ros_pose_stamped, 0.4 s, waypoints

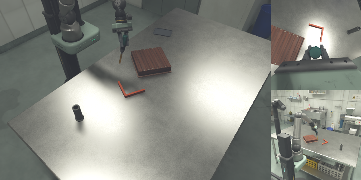R 574 6 230, 42 -32 -85, -21 -94 25, 29. Base. Camera 1251 -703 933, -42 51 -75, 76 64 0
pose: {position: {x: 0.5742, y: 0.0056, z: 0.2296}, orientation: {x: 0.958, y: -0.073, z: 0.232, w: 0.149}}
gripper: {position: 0.0290}
base: {forward: 0.0000, left: 0.0000, turn_left: 0.000}

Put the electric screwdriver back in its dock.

pose: {position: {x: 0.5933, y: -0.1384, z: 0.2403}, orientation: {x: 0.961, y: -0.078, z: 0.240, w: 0.109}}
gripper: {position: 0.0000}
